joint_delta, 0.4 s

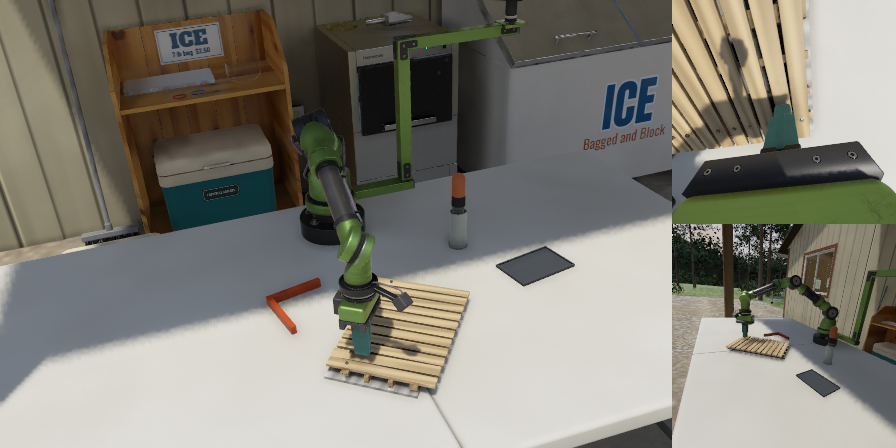R joints 20 53 20 64 -40 77 105, 543 -92 814, 0 0 -100, 81 -59 0, 0. Camera 1477 -346 1622, -85 20 -49, 27 96 -8

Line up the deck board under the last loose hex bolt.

R502509497507505481506500
